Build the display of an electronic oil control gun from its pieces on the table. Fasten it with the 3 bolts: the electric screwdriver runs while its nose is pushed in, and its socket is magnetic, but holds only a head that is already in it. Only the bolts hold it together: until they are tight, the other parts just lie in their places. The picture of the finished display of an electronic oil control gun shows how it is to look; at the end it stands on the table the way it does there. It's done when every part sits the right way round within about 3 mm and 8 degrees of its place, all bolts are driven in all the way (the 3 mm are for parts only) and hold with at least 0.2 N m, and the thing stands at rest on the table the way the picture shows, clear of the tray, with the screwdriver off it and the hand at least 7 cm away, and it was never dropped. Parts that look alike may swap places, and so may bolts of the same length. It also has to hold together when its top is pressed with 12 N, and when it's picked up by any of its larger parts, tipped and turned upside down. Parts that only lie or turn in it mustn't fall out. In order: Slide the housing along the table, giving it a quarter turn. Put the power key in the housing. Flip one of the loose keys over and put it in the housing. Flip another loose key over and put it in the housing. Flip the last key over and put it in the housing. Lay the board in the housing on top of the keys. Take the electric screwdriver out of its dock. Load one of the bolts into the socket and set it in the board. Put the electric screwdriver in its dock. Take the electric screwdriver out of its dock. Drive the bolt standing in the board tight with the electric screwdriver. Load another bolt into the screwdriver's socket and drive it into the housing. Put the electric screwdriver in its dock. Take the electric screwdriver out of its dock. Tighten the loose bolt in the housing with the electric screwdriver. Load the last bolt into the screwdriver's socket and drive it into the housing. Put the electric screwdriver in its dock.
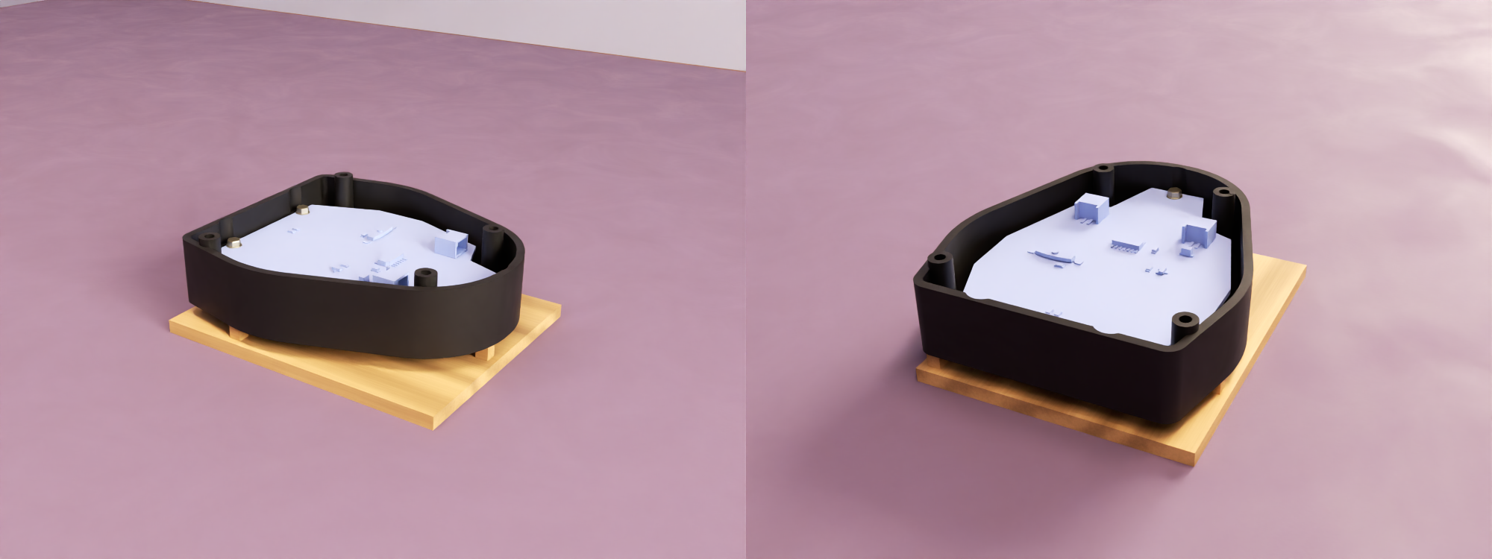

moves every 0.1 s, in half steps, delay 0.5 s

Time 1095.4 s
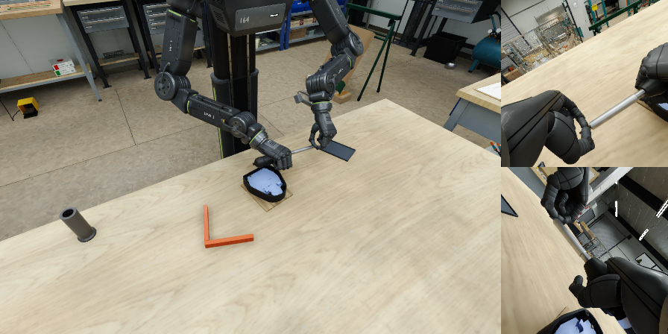C544 R527638386529590467580459456000t534550587i516529561m505529561r492526559l480528555e432596448 L552630406474596489452497588000t514467590i516458590m506463554r492464548l482466544e591584497

Rt495511494l501505483
R500492500498500498500l501504482
R502492500487498491500t495512494
R502492498481498489500t495511495l501504483 Lt501496498
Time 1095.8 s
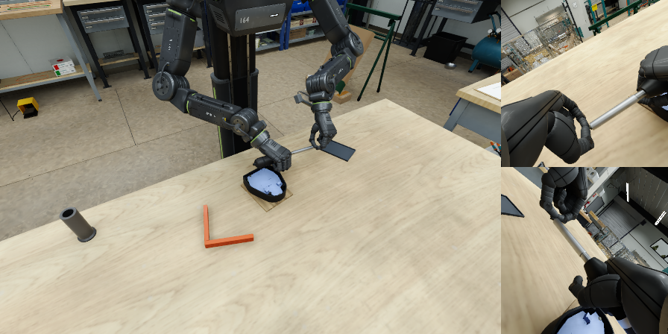C544 R525639388519597484582475449000t534550588i516529561m505529561r492526559l480528555e433594443 L552630406474596489452497588000t515466590i517458591m505463554r492464548l482466544e591584497

R504494498479498489500l501504482
R504496498485498491500t495512493
R502496500t494512494i501507481l501505483
R500496502t494511494l501504482
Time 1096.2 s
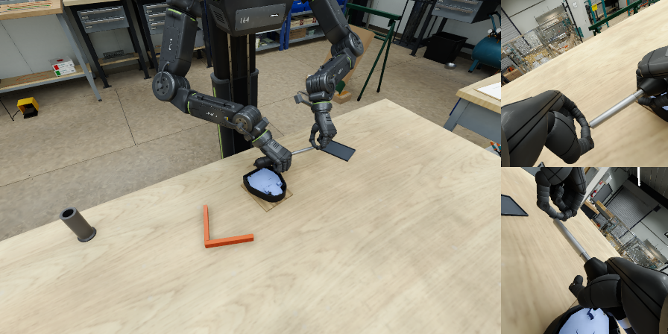C544 R525639389516598489583481447000t534550587i516529561m505529561r492526559l480528555e433593442 L552630406474596489452497588000t514466590i516458591m506463554r492464548l482466544e591584497

Rt495512493
Rt495511494l502505483
Rl501505482
Rt495512494
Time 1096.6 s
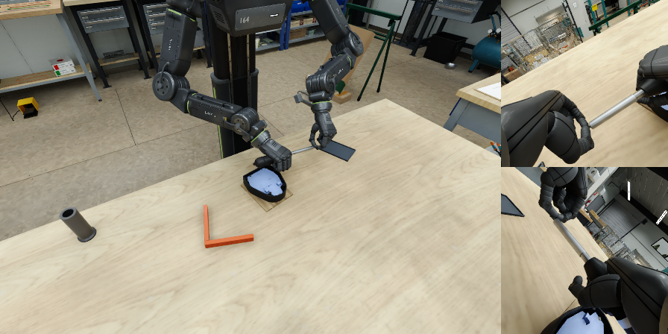C544 R526639387522595478582470451000t534550588i516529561m505529561r492526559l480528555e433595445 L552630406474596489452497588000t514466590i516458591m506463554r492464548l482466544e591584497

Rt495511494l501505483
R498496502l501504482
R494496500t495512493i500507481
R490494497t495511494l502505483
R484494495t495511495l501505482
R479494491t495512494
R475494488t495511494
R477494490
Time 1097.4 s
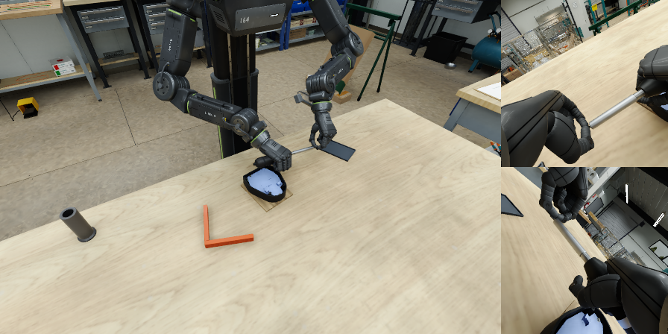C544 R526639387522595478582469451000t534550587i517529561m505529561r492526559l480528555e432594445 L552630406474596489452497588000t514466590i516458591m506463554r492464548l482466544e591584497

Rt495512493
R500496502t495511494
hold
Rt495512494
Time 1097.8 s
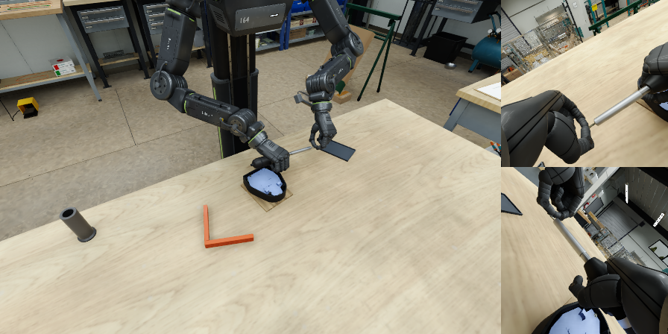C544 R523638386522595478582469451000t534550588i517529561m505529561r492526559l480528555e429593444 L552630406474596489452497588000t514466590i516458591m506463554r492464548l482466544e591584497

R502498504t495511495i499507482
hold
Rt495512493
Rt494512494
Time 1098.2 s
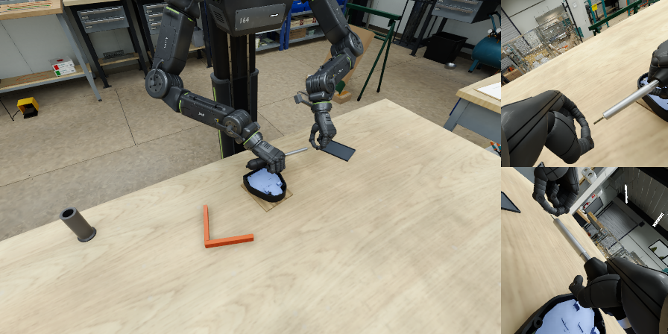C544 R521638385523595478582469451000t534550587i517529561m505529561r492526559l480528555e429592443 L551630406474596489452497588000t514466590i516458591m506463554r492464548l482466544e591584497

R498496502t494511494
R494496502t495512493i500507482
R492496501t495511494
hold
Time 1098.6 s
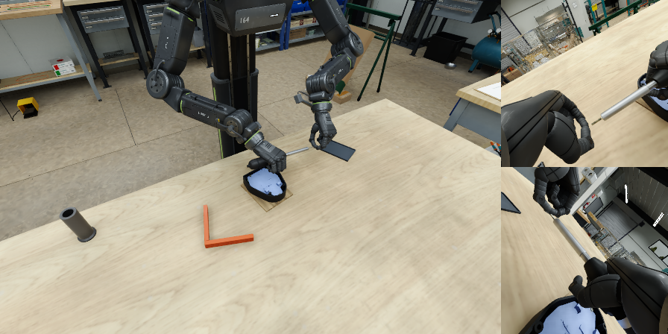C544 R521638385523595478582469451000t534550588i516529561m505529561r492526559l480529555e429592443 L552630406474596489452497588000t514466590i516458591m506463554r492464548l482466544e591584497

Rt495512494
Rt495511494
hold
Rt495512493
Rt495511494
Rt495511495
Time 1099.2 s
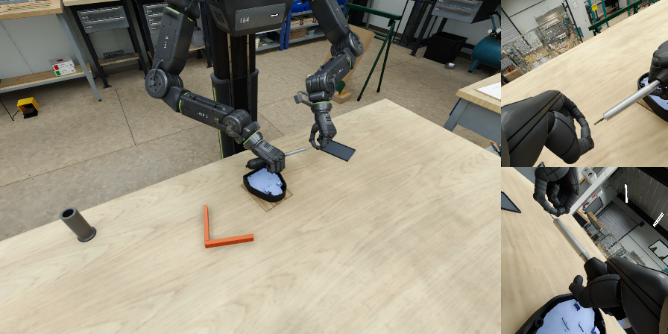C544 R520638385523595478582469451000t534550588i517529561m505529561r492526559l480528555e428592443 L552630406474596489452497588000t514466590i516458591m506463554r492464548l482466544e591584497

Rt495512494
Rt495511495i501507482
hold
Rt494512493
Rt494512494
Rt494511494
Rt495512493
Rt495511494i500507482
hold
Rt495512494
Rt495511494
hold
Rt495512493
Rt495511494
Rt495511495
Rt495512494
Rt495511494
Rt494511494
Rt495512493
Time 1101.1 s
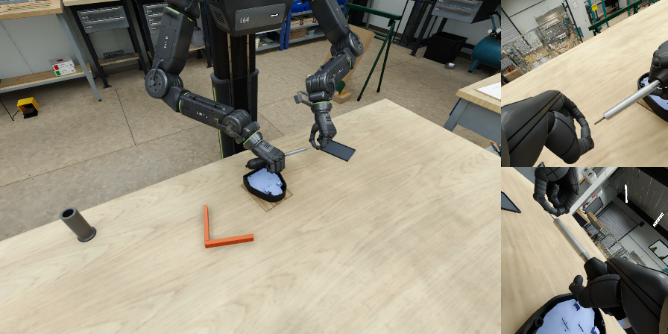C544 R520638385523595478582469451000t534550588i517529561m505529561r492526559l480528555e428592443 L552630406474596489452497588000t514466590i516458591m506463554r492464548l482466544e591584497

Rt495511494
Rt495511495
Rt495512494
Rt495511494
hold
Rt495512493i499507482
Rt495511494
hold
Rt495512494i500507482
Rt494511495l502504483
Rl501504482
Rt495512493
Rt495511494r500508479
hold
Rt495512494
Rt495511494
hold
Rt495512493
Rt495511494
hold
Rt495512494
Rt495511495
Ri501507482
Rt494512493
Rt494511494l502505483
Rl502504482
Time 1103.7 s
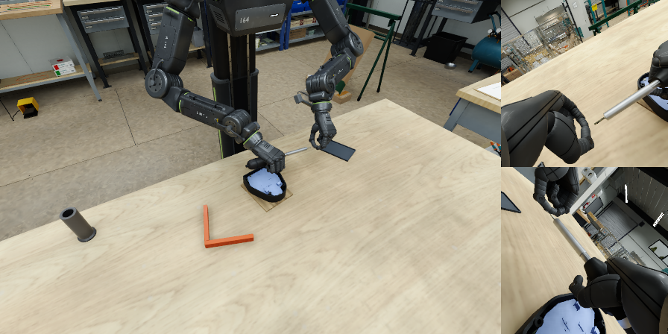C544 R520638385523595478582469451000t534550588i517529561m505529561r493526559l480528555e428592443 L552630406474596489452497588000t514466590i516458591m506463554r492464548l482466544e591584497

Rt495512494i500507482
Rt495511494
hold
Rt495512493
R498494502t495511494 L502496502
R488486497t495511495l501504482 L506488506
R479476491498500502500t495512494 L509478509
R469464486492496505500t495511494 L506478500496502506500
R467456486485490511500t494511494 L495488490493504512500
R475458490477484515500t495512493 L474516468489506519500
R486462497473482518500t495511494 L455540451484508527500
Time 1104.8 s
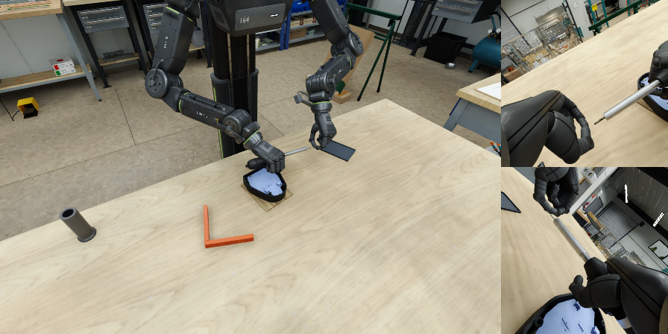C544 R520638385523595478582469451000t534550587i517529561m505529561r493526559l481528555e427591443 L552630406474596489452497588000t514466590i516458591m506463554r492464548l482466544e591584498

R494468504469480520500t495511495 L444556442482510531500
R499470508469480522500t495512494 L442558442480510531500
R499470508469480522500t495511494 L449550451482508527500
R500470506469480522500t494511494r499508479 L458538461485506521500
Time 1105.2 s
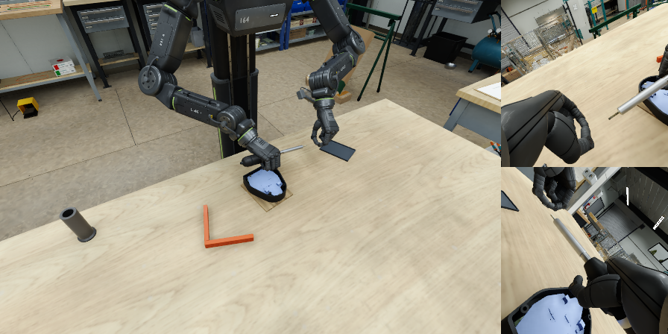C544 R515632382520594473585470456000t534550587i517529561m505529561r493526559l480528555e421587440 L552627405470594487454498589000t514466590i516458591m506463554r492464548l482466544e592583498

R499472508469480520500t495512493 L475520478
R501472508469480520500t495511494
R501472508469480520500t495511495
R501472508469480520500t495512494i499507482 L500498502
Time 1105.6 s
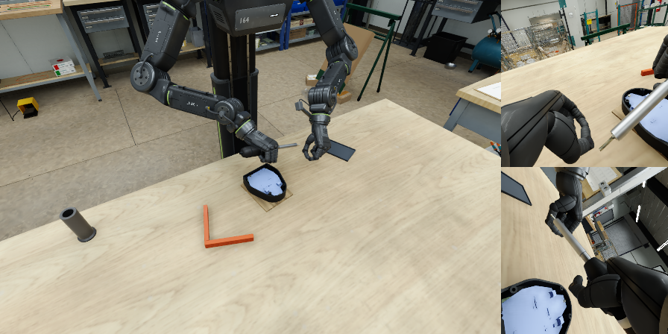C544 R514627382513590459592473470000t534550588i517529561m505529561r493526559l480528555e420585439 L543636396454587481459498591000t514466590i516458591m506463554r492464548l482466544e585586494

R500472506469480520500t494511494
R498474506469482522500t494511494
R498472506469482522500t495512493
R497474508469480522500t495511494i500507482
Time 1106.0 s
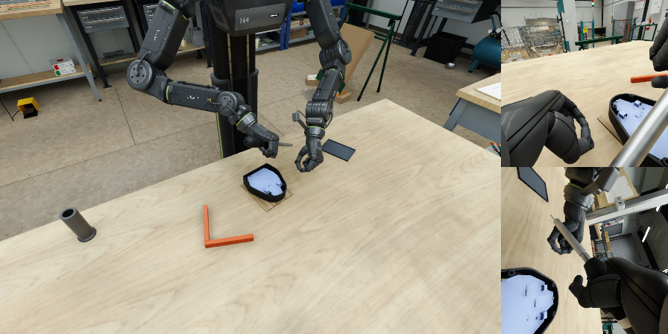C544 R513621382508581441598482488000t534550587i517529561m505529561r492526559l480528555e418583436 L537640390446581477461500592000t514466590i516458591m506463554r492464548l482466544e579588490

R499474508469480520500t495511495r500508479
R500474506471480520500t495512494
R500472506469480520500t495511494
R498474506469480520500
